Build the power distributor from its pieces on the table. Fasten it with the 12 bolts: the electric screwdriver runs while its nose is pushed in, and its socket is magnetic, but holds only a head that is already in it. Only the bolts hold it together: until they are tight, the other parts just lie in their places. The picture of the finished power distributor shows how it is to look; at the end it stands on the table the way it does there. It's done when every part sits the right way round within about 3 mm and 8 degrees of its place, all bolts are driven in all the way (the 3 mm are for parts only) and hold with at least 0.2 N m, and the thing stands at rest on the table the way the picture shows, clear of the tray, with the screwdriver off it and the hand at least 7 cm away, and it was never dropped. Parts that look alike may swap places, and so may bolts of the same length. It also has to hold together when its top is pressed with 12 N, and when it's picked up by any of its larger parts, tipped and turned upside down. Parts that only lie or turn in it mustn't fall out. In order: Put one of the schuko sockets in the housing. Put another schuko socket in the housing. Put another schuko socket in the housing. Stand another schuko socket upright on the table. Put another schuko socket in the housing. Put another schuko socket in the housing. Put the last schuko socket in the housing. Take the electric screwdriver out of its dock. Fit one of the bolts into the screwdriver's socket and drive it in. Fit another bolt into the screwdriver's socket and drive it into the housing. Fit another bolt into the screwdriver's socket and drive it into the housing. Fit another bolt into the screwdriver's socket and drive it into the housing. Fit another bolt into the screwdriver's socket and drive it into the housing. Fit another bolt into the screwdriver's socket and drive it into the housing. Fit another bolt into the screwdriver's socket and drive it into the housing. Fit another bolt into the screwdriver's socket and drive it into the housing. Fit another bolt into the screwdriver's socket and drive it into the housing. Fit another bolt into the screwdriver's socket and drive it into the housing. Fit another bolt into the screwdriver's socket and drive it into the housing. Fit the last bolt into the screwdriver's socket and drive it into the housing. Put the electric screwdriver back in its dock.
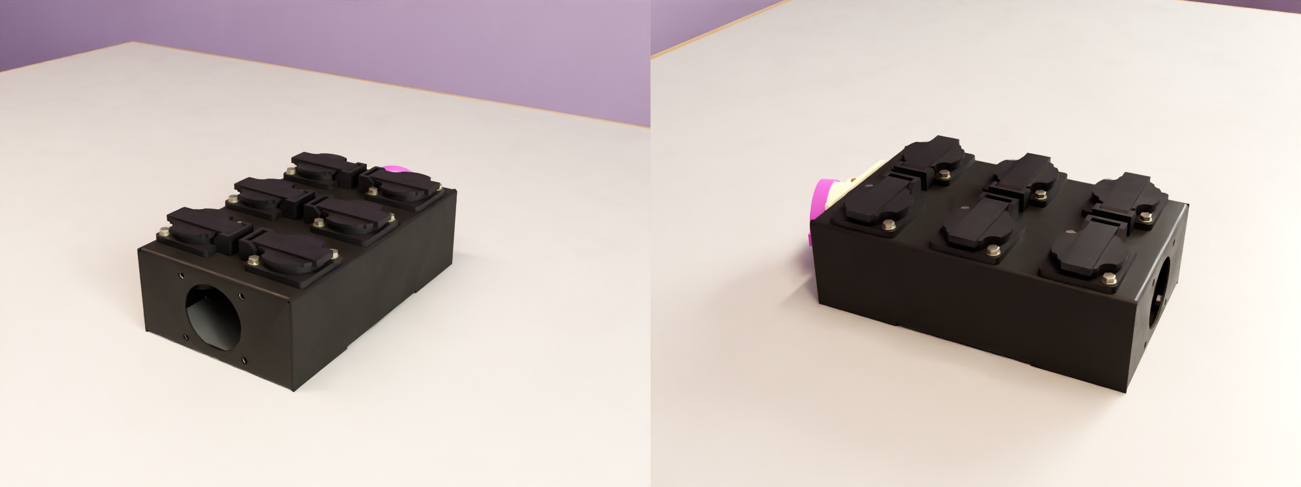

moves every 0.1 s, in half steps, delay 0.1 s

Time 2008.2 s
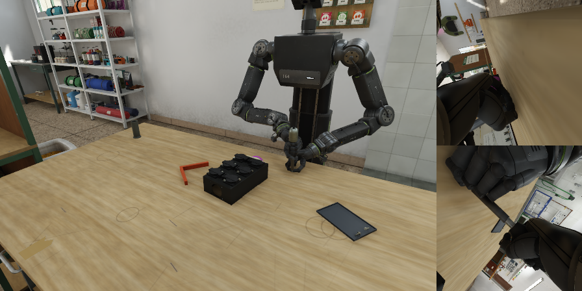C525 R564620469457535416590519462000t530553586i517530559m505526562r493523559l482523558e530604581 L572646485451554432581500442000t515467590i516455591m505462552r492464547l481465543e679603527

hold
hold
hold
hold
Ri500507488
hold
hold
hold
hold
hold
hold
hold
Rm500513487
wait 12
Lt500494497
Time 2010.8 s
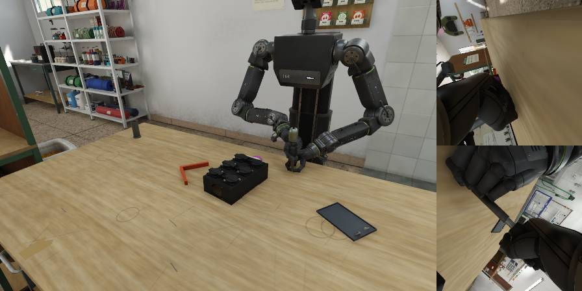C525 R564620469457535416590519462000t530554586i517530559m505526562r493523559l482523558e530604581 L572646485451554432581500442000t515467590i516455591m505462552r492464547l481465543e679603527

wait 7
Rr498515486 Lt500497499i500502499
R501498504 Lt500501500i500499500
hold
Lt500502500i500498500
Lt500502500
Lt500501500
Ri501507488 Lt500504500i500496500m500501503r500501502l500500501
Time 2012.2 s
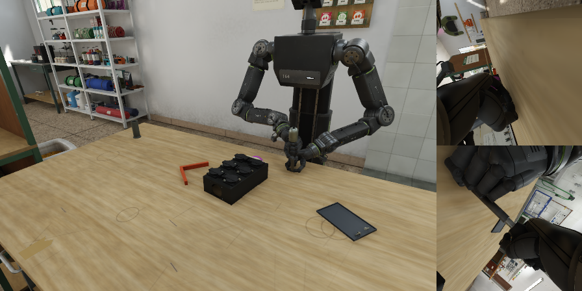C525 R564620470457535416590519462000t530554586i517530559m505526562r493523559l482523558e530604581 L572646485451554432581500442000t515469590i516453591m505462552r492464547l481465543e679603527

R501496504 Li499496500m500502506r500501503l501502504
R501492504 Lm500502506r500503504l500501503
R500488503 Lm500501506r500501505l501502504
R500480500 Lm500500504l500500503
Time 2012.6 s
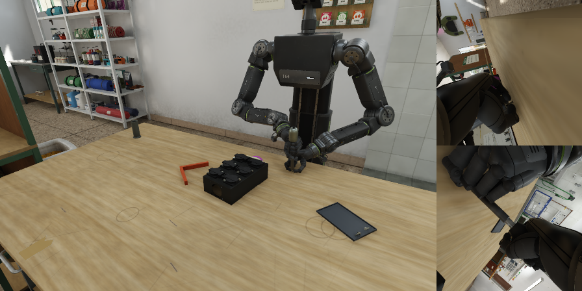C525 R564620470457535416590519462000t530553586i517530559m505526562r493523559l482523558e530604581 L572646485451554432581500442003t515472590i515449591m505464558r492466551l482466546e679603527

R498476497 Lm500499503r500499503
R494466492 L505488506r500500502l500500501
R488456487 L508472511l500501502
R474446492498504501500 L513460510503494500500
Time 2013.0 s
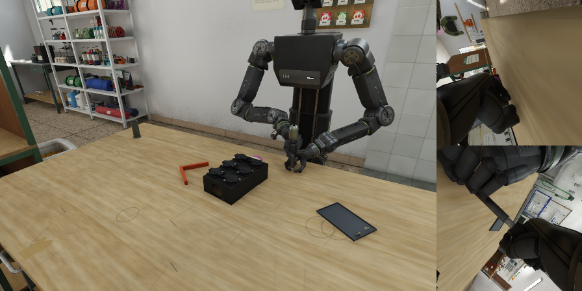C525 R563616469457534416590519462000t530553586i517530559m505526562r493523559l482523558e528602579 L573645485451554432581500442004t515472590i515449591m506463562r492466555l482467549e679603528

R459442505497510502500 L513458500506484498500t500501500i500499500
R439442528491518504500 L514466482512466496500
R420444550488526507500i500507488 L516476458520446493500
R408448564486534508500 L520488440528430491500i500499500e397532609
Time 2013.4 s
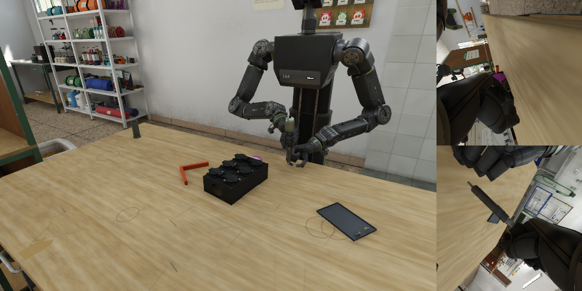C525 R554605471450530419587519454000t530554586i517530559m505526562r493523559l482523558e524601582 L575639483462559429589502455005t515473590i515448591m505463562r492466555l482467550e675606540

R400450570486538511500 L524494432533422491500e388526581
R397452569487538512500 L526496428534418492500e393522544
R398454571486538515500m499513487 L527494425533418498500e404518514
R409460562490534513500e504506562 L526494424532418503500e414516492
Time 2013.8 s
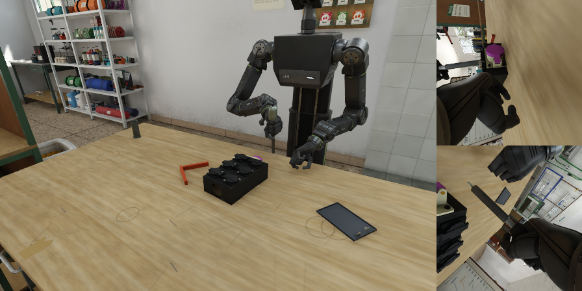C525 R536597483433520429574520436000t530554586i517530559m505526562r493523559l482523558e523602594 L581639471497574433600503499006t515473590i515447591m505463562r492466555l482467550e658610550

R428466551490528510500 L526494424533418511500e425514473
R452476533493520508500 L526492424532420513500e435512456
L527492423531420515500e443508440
L528492420529420516500e452506426
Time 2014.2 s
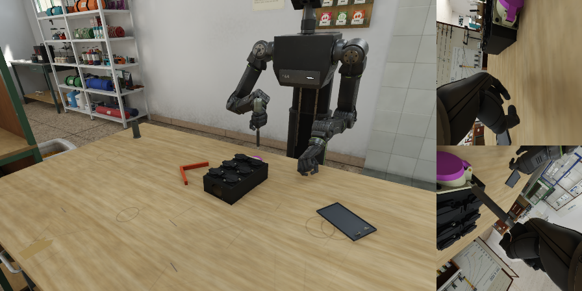C525 R526592490423514437564520426000t530554586i517530559m504526562r493523559l482523558e523603600 L586638459519586453590505544006t515473590i515447591m505463562r492466555l482467550e647612543

L528494420529420519500e461502414
L530494420527420520500e472498409
R502498503 L530494423522420523500e482492409
L533494423517420527500e477490425
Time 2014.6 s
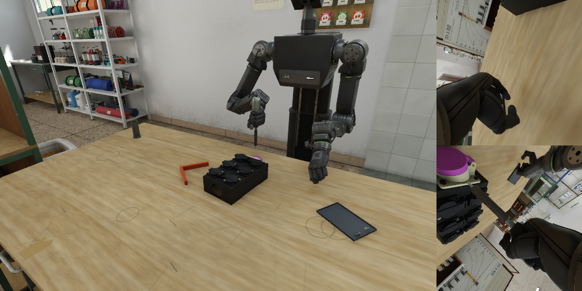C525 R526592490423513438563520425000t530554586i517530559m504526562r493523559l482523558e524603601 L590638448525594476564503577006t515473590i515447591m505463562r492466555l482467550e642612529

L531494425511420532500
L532496426507422532500
L532498426503422535500
L531498427503422535500e446484461
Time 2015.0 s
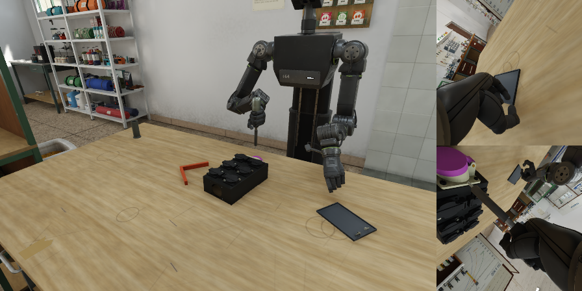C525 R526592490423513438563520425000t530554586i517530559m504526562r493523559l482523558e524603601 L595638435515599493522504597006t515473590i515447591m505463562r492466555l482467550e634610521

L534498428503422535500e465480449
L535498429499422533500
L538500430495422534500
Rm500513487 L536498431488420531500
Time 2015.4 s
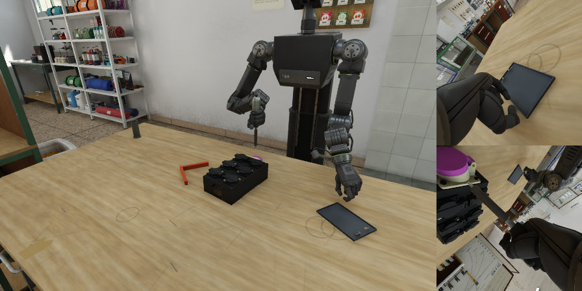C525 R526592490423513438563520425000t530554586i517530559m504526562r493523559l482523558e524603601 L600638423497600497476502597006t515473590i515447591m505463562r492466555l482467550e628606513

Ri501507487 L534498432484420529500e467476455
L533496433480422527500e485476449
L531496435477422527500
L527502445479434523500
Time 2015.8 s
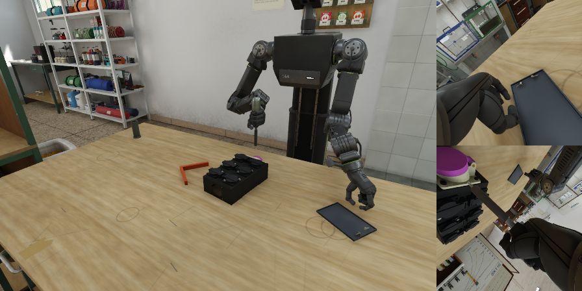C525 R526592490423513438563520425000t530553586i517530558m505526562r493523559l482523558e524603601 L605638411484597484435501576006t515473590i515447591m505463562r492466555l482467550e623602505

L519512461485452516500
L512516479492472509500
L504512489
hold
